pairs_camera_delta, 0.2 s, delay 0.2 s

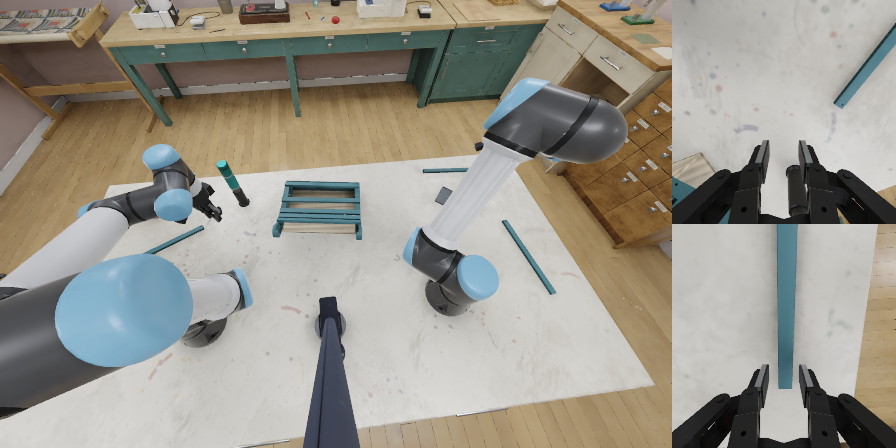R 683 -281 1078, 0 50 87, -4 -87 50, 34. L -440 -32 837, 1 49 87, -91 -35 21, 33. Camera 847, 0 -50 -87

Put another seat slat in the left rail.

R: position x=+0 y=-1 z=+0 rotation rx=+0.1 ry=+0.2 rz=+0.1 | L: position x=-89 y=+31 z=-12 rotation rx=-0.3 ry=-11.7 rz=-19.3 grip=-1
